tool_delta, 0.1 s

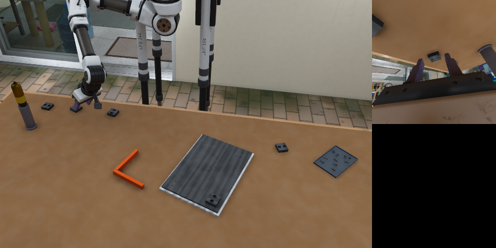R -435 856 1142, -45 84 30, -63 -6 -77, 52. Base. Camera 1671, 1 64 77, 100 -1 0

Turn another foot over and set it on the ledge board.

R469497532500496491500 B500500500
